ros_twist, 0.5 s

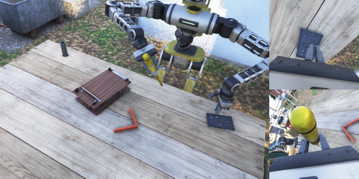R 513 -50 299, 48 71 -52, 51 -71 -49, 34. L 394 327 70, 0 0 -100, -93 -36 0, 9. Base. Camera 1273 182 921, -66 -28 -70, -44 90 6

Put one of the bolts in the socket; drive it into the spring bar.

right_twist: {linear: {x: 0.000, y: 0.000, z: 0.000}, angular: {x: 0.00, y: 0.00, z: 0.00}}
right_gripper: {position: 0.024}
left_twist: {linear: {x: 0.006, y: 0.000, z: -0.065}, angular: {x: 0.00, y: 0.00, z: -0.04}}
left_gripper: {position: 0.009}
cmd_vel: {linear: {x: 0.000, y: 0.000}, angular: {z: 0.000}}
